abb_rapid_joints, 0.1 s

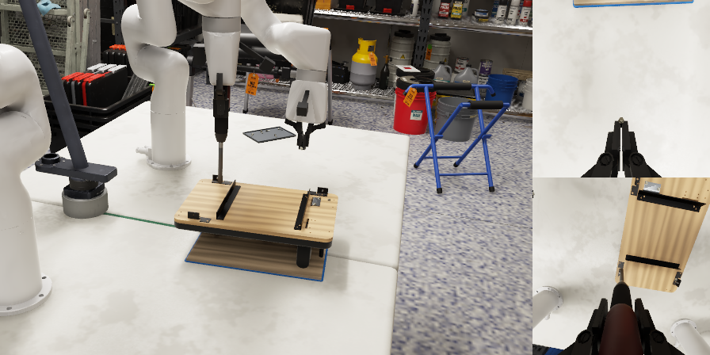R joints 6 -8 48 115 6 70 37, 308 53 279, 2 2 -100, 26 -97 -1, 34. L joints 117 12 -124 143 33 50 -118, 438 327 123, 1 -25 -97, -100 -4 0, 2. Camera 670 -1010 610, -22 89 -40, 96 26 5
T_ROB_R: MoveAbsJ [6.5,-8.2,48.0,114.6,6.1,69.6,37.2], vmax, fine, tool0;
T_ROB_R: g_MoveTo 34.0;
T_ROB_L: MoveAbsJ [117.0,12.3,-123.9,143.0,32.7,50.4,-117.6], vmax, fine, tool0;
T_ROB_L: g_MoveTo 1.9;

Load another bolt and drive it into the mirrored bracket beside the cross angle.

T_ROB_R: MoveAbsJ [6.4,-7.9,47.9,114.3,6.4,69.9,37.0], vmax, fine, tool0;
T_ROB_R: g_MoveTo 0.0;
T_ROB_L: g_MoveTo 0.0;
